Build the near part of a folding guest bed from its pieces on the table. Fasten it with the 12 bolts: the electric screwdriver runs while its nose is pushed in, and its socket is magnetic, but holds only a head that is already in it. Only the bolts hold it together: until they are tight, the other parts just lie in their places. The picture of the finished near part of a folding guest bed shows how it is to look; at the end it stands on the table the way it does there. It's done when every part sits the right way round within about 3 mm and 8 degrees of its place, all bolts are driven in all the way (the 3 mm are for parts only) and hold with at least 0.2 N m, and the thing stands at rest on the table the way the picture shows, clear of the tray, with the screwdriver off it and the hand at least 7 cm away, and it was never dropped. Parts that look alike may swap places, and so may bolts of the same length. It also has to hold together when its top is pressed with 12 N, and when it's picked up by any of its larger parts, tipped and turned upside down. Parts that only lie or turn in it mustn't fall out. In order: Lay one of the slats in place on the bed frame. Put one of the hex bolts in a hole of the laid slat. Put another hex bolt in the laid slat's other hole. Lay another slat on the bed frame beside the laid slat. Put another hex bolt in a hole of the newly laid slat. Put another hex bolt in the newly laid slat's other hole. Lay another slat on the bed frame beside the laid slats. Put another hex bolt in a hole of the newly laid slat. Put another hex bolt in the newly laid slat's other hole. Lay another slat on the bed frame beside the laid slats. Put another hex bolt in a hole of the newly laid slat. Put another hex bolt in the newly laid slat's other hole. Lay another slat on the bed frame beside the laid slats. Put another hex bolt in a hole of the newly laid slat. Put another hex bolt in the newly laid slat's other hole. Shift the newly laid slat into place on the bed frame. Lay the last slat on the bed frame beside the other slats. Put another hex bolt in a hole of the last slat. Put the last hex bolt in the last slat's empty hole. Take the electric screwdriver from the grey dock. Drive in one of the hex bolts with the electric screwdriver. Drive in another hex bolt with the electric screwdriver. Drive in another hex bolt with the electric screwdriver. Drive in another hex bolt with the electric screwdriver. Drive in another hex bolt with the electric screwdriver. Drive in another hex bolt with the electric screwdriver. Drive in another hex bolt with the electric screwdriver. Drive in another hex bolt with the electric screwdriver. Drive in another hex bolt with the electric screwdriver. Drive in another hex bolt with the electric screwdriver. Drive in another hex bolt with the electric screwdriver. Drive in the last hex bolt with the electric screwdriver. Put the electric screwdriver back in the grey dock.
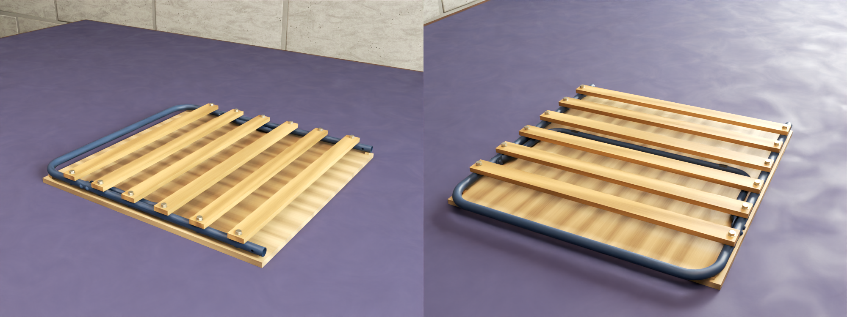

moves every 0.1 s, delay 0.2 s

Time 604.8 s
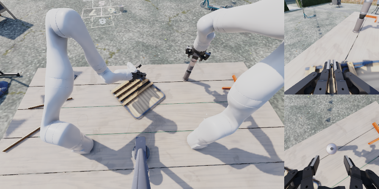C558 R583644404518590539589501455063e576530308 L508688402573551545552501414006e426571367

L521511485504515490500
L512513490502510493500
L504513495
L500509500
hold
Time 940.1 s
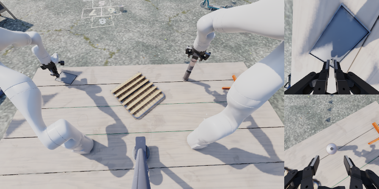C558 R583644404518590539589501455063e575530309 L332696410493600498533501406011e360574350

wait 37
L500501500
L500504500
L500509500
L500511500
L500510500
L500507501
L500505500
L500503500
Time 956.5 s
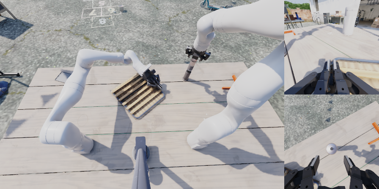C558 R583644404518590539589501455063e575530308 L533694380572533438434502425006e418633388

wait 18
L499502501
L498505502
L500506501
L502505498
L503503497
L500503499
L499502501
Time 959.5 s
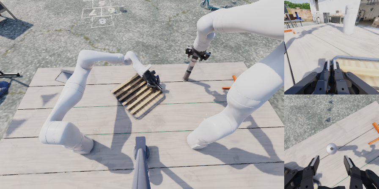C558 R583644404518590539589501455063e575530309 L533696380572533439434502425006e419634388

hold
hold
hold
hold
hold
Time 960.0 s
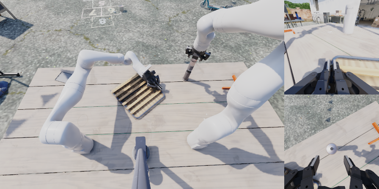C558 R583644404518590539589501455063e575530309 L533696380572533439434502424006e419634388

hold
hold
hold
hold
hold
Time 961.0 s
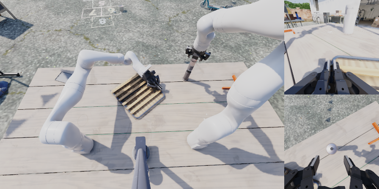C558 R583644404518590539589501455063e575530309 L533696380572533439434502424006e419634388

hold
hold
hold
hold
hold
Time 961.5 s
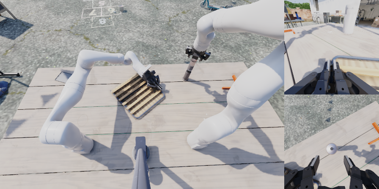C558 R583644404518590539589501455063e575530309 L533696380572533439434502424006e419634388

hold
hold
hold
hold
hold
hold
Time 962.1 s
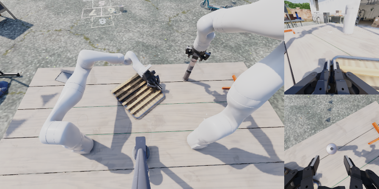C558 R583644404518590539589501455063e575530309 L533696380572533439434502425006e419634388

hold
hold
hold
hold
hold
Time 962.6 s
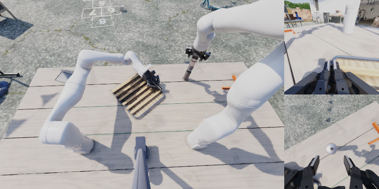C558 R583644404518590539589501455063e575530309 L533696380572533439434502425006e419634388

hold
hold
hold
hold
hold
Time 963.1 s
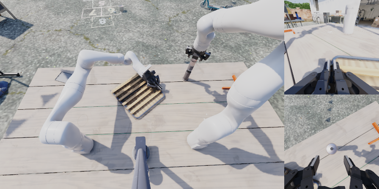C558 R583644404518590539589501455063e575530309 L533696380572533439434502425006e419634388

hold
hold
hold
hold
hold
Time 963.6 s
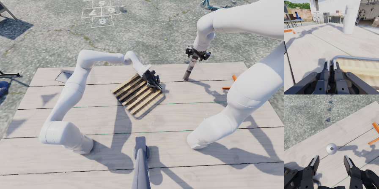C558 R583644404518590539589501455063e575530309 L533696380572533439434502425006e419634388

hold
hold
hold
hold
hold
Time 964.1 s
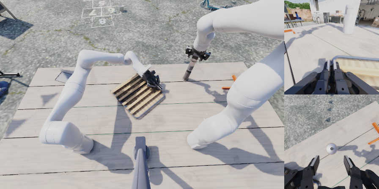C558 R583644404518590539589501455063e575530309 L533696380572533439434502425006e419634388

hold
hold
hold
hold
hold
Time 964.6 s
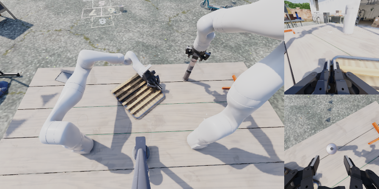C558 R583644404518590539589501455063e575530309 L533696380572533439434502425006e419634388

hold
hold
hold
hold
hold
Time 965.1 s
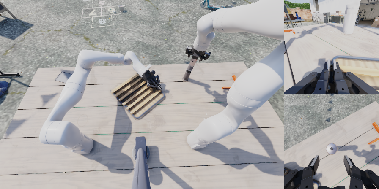C558 R583644404518590539589501455063e575530309 L533696380572533439434502425006e419634388

hold
hold
hold
hold
hold
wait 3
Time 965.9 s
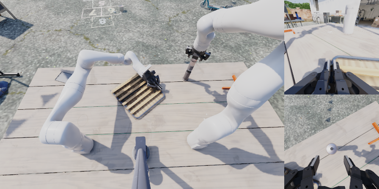C558 R583644404518590539589501455063e575530309 L533696380572533439434502425006e419634388

hold
hold
hold
hold
hold
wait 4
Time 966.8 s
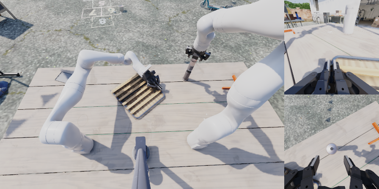C558 R583644404518590539589501455063e575530309 L533696380572533439434502425006e419634388

hold
hold
hold
hold
hold
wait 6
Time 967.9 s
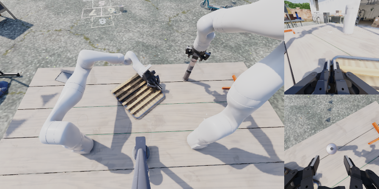C558 R583644404518590539589501455063e575530309 L533696380572533439434502425006e419634388

hold
hold
hold
hold
hold
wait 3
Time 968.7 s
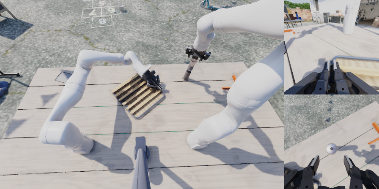C558 R583644404518590539589501455063e575530309 L533696380572533439434502425006e419634388

hold
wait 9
R501505502 L499500501
R503511505
R505520508
R507525511 L499501501499500500504
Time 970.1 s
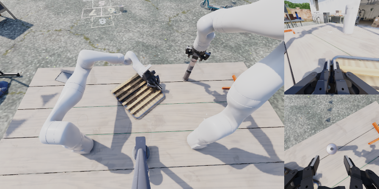C558 R583646405518590539589501455063e574530311 L533696380572533439434502425006e419634388

R508529511
R507527511 L500501500
R505522509 L500495500
R503516506501500500460 L500487500
R501508503501500500460 L496477496500500501500
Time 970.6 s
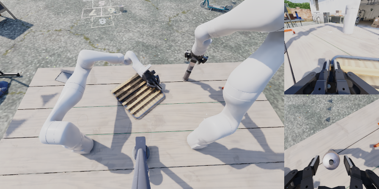C558 R587659410518590539589501455063e572534323 L532696381572533439435501424010e418634388

R500503501500500500460 L490473489
R500499501500500500460 L481474482501500503503
R500499500500500500490 L473481474502500506503
R500499500500500500490 L469489468503499509503
R500499500500500500490 L468496467506499511495
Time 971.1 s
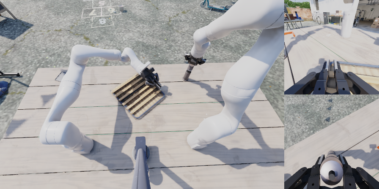C558 R587662411519590539589501455038e571535326 L527685375571536439435500424012e409619387

L467506467508499514500
L465513467510499516500
L469520472509499515500
L477524481508500512500
L487522490504500508500
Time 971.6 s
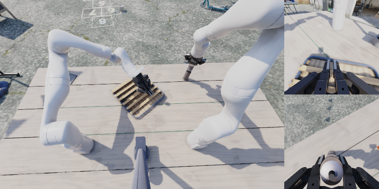C558 R587662411519590539589501455038e571535326 L509687358561559446437495423007e400593379

L495516496
L499510501
L501507500
L501504500
L500503500
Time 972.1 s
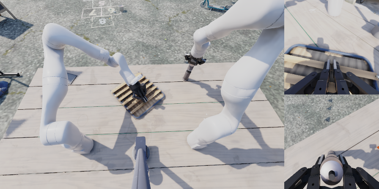C558 R587662411519590539589501455038e571535326 L505695354556566450438493422007e402592379

L500504500
L499506501
L499506501500500501500
hold
hold
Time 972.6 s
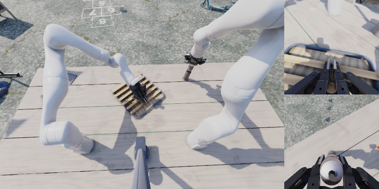C558 R587662411518590539589501455038e571535326 L505696355556566450438493422006e402592379

hold
hold
hold
hold
hold
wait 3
